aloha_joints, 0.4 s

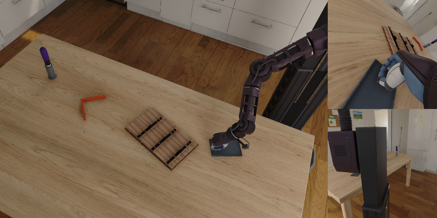R joints 9 60 -27 64 26 -60 96, 357 -590 9, 0 0 -100, 7 -100 0, 0, tips 14 34 90, 16 44 92, 6 37 53, -8 36 47, -18 35 43. Torso joints 727. Base. Camera 1058 -915 1208, -62 5 -79, 0 100 6
[0.150, 1.042, -0.478, 1.110, 0.454, -1.041, 1.668, 0.00, 0.014, 0.034, 0.090, 0.016, 0.044, 0.092, 0.006, 0.037, 0.053, -0.008, 0.036, 0.047, -0.018, 0.035, 0.043, 0.727, 0.000, 0.000, 0.000]

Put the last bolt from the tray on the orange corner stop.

[0.132, 1.079, -0.463, 1.171, 0.477, -1.078, 1.675, 0.00, 0.015, 0.038, 0.089, 0.017, 0.039, 0.089, 0.006, 0.037, 0.054, -0.008, 0.036, 0.047, -0.018, 0.035, 0.043, 0.728, 0.000, 0.000, 0.000]
